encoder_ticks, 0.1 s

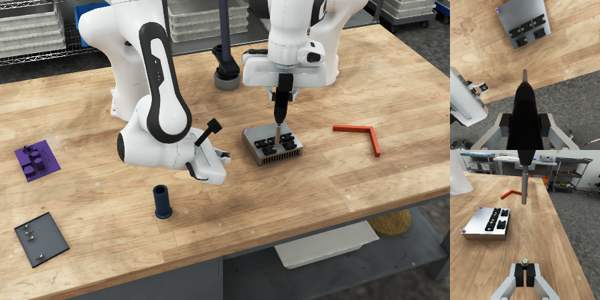R joints 9 21 -7 133 83 71 25, 533 -180 142, -1 92 -39, 100 3 6, 3. L joints 19 10 22 111 -6 56 24, 525 -25 303, 6 -2 -100, 35 94 0, 34. Camera 1307 -427 917, -70 22 -68, 30 95 0
2153,2282,1969,3563,2988,2852,2330,3,2260,2165,2303,3316,1978,2688,2319,34

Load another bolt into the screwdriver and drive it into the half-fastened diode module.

2182,2326,1991,3546,3079,2895,2307,4,2260,2164,2304,3315,1978,2690,2318,0
